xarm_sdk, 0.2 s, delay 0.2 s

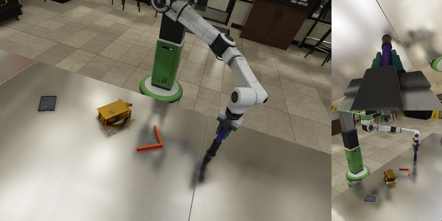R 717 467 159, 1 0 -100, -40 -92 0, 29. Base. Camera 1426 272 846, -73 -9 -68, -28 95 17
arm.set_servo_cartesian([717.0, 467.4, 159.1, 180.0, -0.3, -23.3])
arm.set_gripper_position(264)
base.move(0.0, 0.0, 0.0)

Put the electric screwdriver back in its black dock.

arm.set_servo_cartesian([717.2, 467.5, 158.7, 180.0, -0.4, -23.3])
arm.set_gripper_position(418)
base.move(0.2, -0.2, 0.0)
